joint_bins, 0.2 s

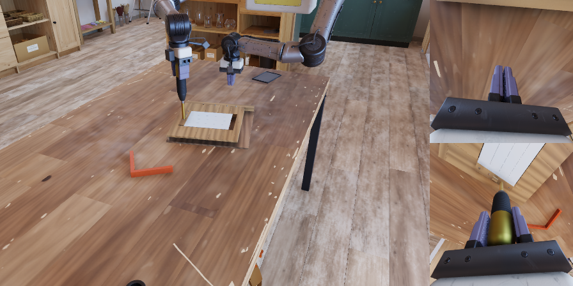R joints 74 31 -82 72 -102 86 75, 631 -214 223, -1 1 -100, 57 82 1, 36. L joints 49 0 -88 94 52 -94 97, 330 -122 101, -4 0 -100, 9 -100 0, 2. Torso joints 419. Base. Camera 1707 355 650, -80 -32 -51, -37 93 0

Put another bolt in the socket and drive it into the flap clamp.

128 128 128 128 128 128 128 1 125 124 147 102 135 134 156 12 128 128 128 128
